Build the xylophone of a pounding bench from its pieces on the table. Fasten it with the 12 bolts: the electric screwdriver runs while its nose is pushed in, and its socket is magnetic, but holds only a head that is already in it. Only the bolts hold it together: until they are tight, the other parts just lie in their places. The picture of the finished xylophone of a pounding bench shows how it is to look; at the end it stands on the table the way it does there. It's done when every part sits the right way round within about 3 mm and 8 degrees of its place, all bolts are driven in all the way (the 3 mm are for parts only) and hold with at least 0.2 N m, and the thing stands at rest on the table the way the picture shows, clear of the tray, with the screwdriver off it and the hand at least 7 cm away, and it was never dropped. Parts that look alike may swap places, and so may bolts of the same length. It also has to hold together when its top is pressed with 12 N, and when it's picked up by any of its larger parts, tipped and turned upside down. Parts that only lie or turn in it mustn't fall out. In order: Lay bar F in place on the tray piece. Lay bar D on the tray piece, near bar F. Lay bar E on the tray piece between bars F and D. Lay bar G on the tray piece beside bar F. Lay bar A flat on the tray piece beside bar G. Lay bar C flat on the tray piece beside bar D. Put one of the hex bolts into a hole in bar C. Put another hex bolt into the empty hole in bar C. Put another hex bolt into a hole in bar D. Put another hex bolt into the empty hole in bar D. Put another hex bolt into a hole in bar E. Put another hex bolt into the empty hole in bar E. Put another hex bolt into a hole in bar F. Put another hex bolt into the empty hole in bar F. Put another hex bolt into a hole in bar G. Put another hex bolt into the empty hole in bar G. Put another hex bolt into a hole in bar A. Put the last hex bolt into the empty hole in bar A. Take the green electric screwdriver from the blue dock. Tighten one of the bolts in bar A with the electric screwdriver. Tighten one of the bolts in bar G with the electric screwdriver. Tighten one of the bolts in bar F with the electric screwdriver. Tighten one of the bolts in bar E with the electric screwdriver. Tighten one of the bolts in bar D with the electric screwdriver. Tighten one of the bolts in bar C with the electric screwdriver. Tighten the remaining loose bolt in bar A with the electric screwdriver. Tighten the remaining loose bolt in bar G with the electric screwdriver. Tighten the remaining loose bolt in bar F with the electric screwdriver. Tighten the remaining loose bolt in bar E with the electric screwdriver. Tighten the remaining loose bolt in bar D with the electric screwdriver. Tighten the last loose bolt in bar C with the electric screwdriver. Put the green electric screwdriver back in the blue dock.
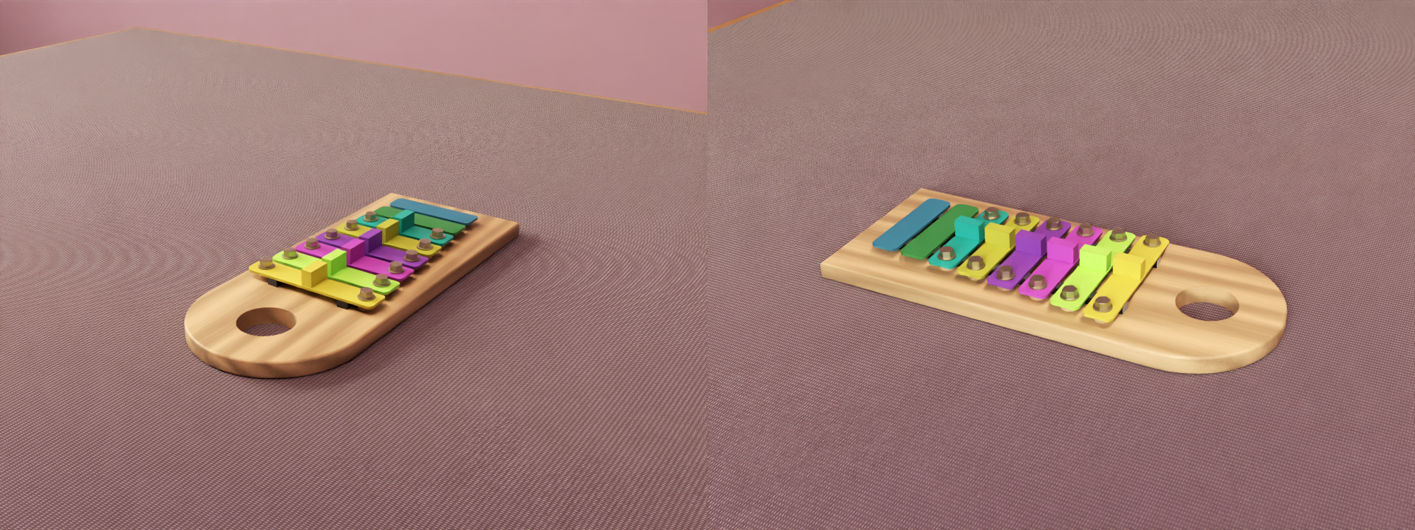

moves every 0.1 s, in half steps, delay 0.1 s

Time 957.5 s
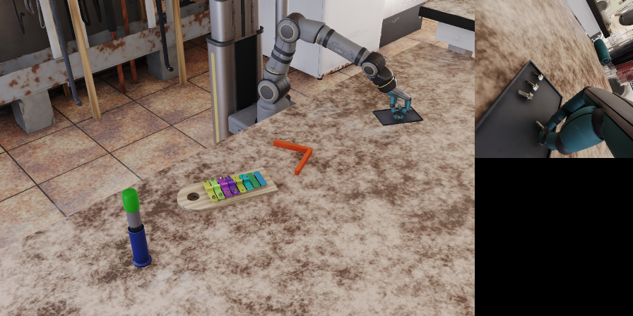C535 R633738643498598479600500491000t513530605i513549605m505537560e542674691

R500500500500512500500
hold
hold
hold
hold
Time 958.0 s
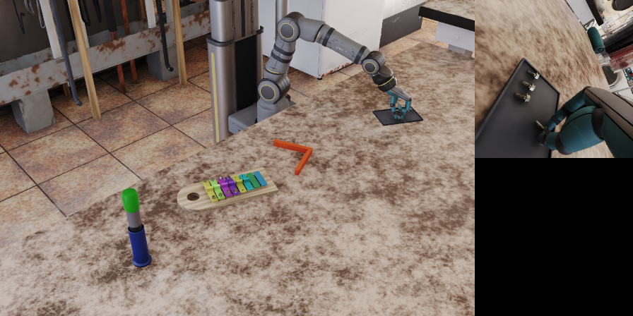C535 R633738643497598479599500484000t513530605i513549605m505537560e542673692

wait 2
Rt500501500i500499500
Rt500499500i500501500
Rt500498500i500502500
Rt500498500
Rt500497500
Rt500498500m500500501
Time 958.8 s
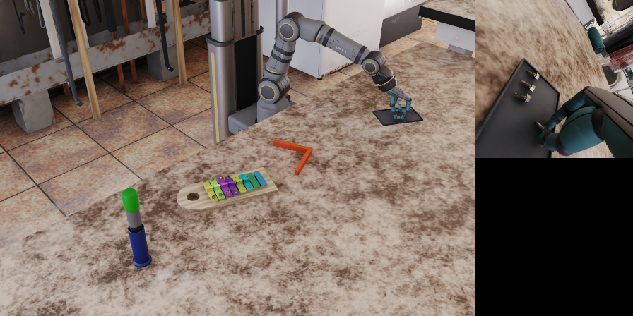C535 R633738643497598479599500484002t513529605i513551605m505537560e542673692

hold
Rm500500502
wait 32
R498496499
R498492499
R498484499
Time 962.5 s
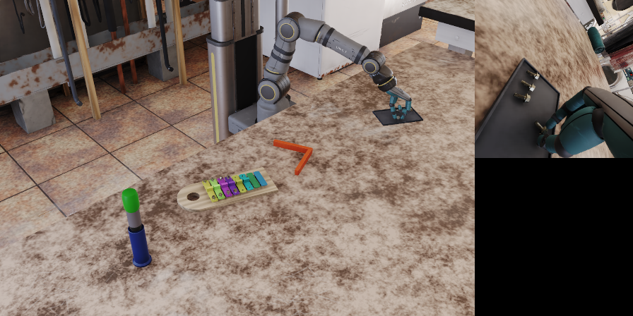C535 R633738643497598479599500484004t513527605i513551605m505537562e542673692

R499476497503500499500
R499470495508500498500
R498470492515502498500
R496474488525502497500
R493482484534502494500
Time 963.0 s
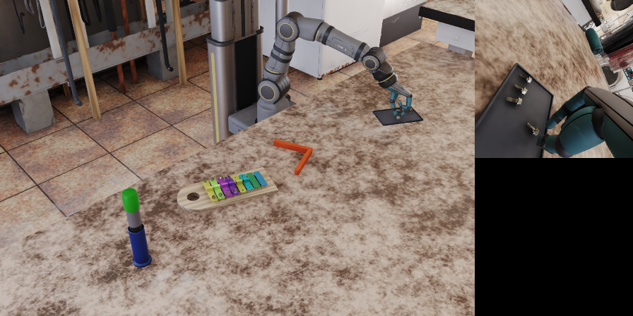C535 R633733643498599485599500484004t513527605i513551605m505537562e542674691

R492488481539502493500
R492490481542502492500
R492492479545504492500
R492494479545504492500
R492496479547504491500
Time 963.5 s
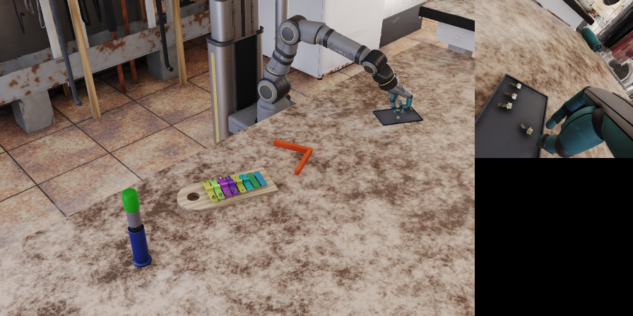C535 R631731640502600509598500482004t513527605i513551605m505537562e544675687

R491496480546502490500
R491496480546502490500
R491496480546502490500
R491498480543502491500
R492498481540502491500
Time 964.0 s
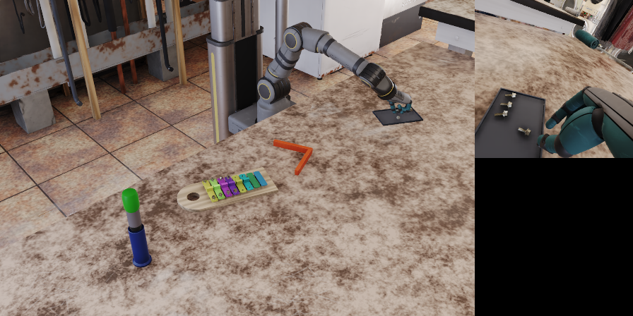C535 R630730637509590543598500480004t513527605i513551605m505537562e548679676

R495498485535502493500
R496498488526502495500
R497498493516502496500
R498500496
hold
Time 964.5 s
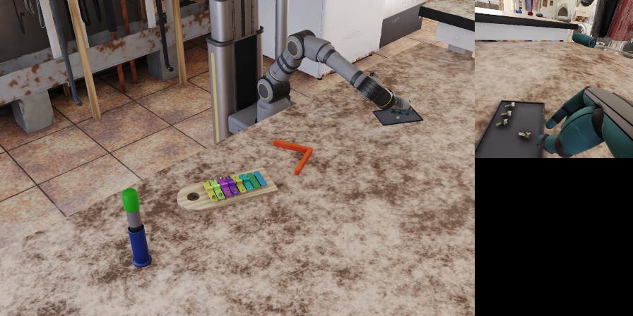C535 R629729635513579559598500478004t513527605i513551605m505537562e549682671

hold
hold
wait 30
R502502501505500499500
R502506504512500496500
R505514508521500492500
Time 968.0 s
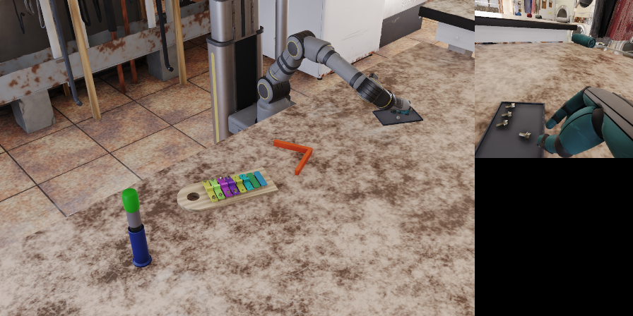C535 R629729635514578561598500478004t513527605i513551605m505537562e549683671

R507520511532500486500
R508526514540500484500
R509528517544498482500
R510528515544498482500
R510528515541498482500
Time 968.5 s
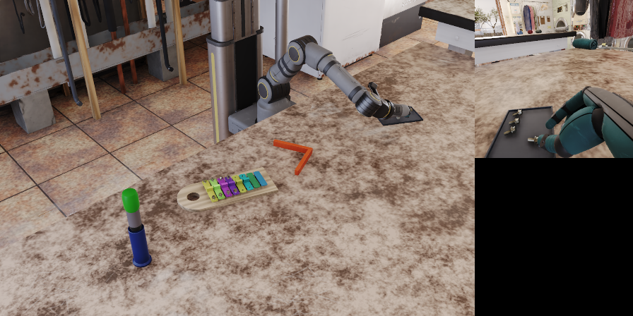C535 R631733639520560577597495478004t513527605i513551605m505537562e550687665

R507530511532498486500
R504528509520498491500
R501524503510500494500
R499518502
hold
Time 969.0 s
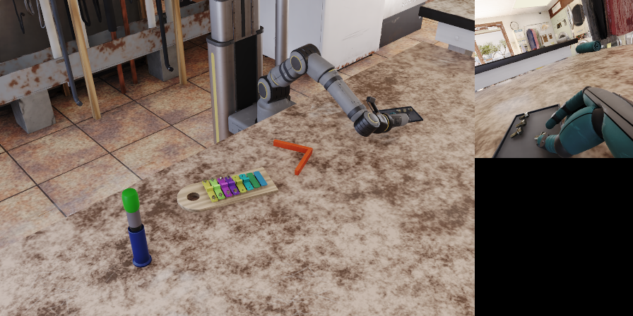C535 R632738641523544587597492478004t513527605i513551605m505537562e551691661

hold
hold
hold
hold
hold
Rt498499500
hold
hold
hold
hold
Rt497499500
hold
hold
hold
Rt497498500
hold
hold
hold
Rt496498500
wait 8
Rt496498501
hold
hold
R500502500501500505500
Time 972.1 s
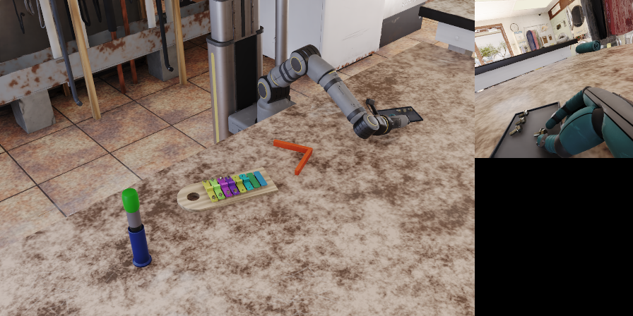C535 R632739641524543587597491478004t513527605i513551605m505537562e551691660

R501502498503500514500
R501500498503500518500t495498500
hold
R500500500t496497500
R500502504501500503500
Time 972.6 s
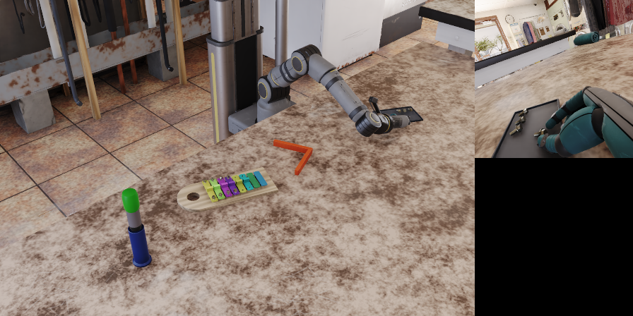C535 R632739641520544588598500478004t512527605i513551605m505537562e552691661

R500502507
R498502508
R496500507500504500500
R492500505500514500500t497498500
R491498504500520500500
